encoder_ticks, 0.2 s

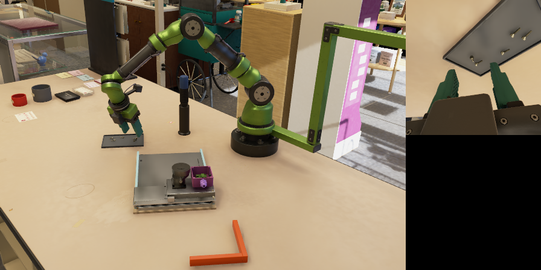R joints 35 42 3 88 -45 79 -64, 320 -297 50, -39 -14 -91, 34 -94 0, 50. Camera 991 820 658, -60 -67 -44, -75 66 2
2450,2530,2079,3044,1532,2952,1323,50

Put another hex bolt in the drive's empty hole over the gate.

2395,2573,2039,2985,1462,3069,1295,50
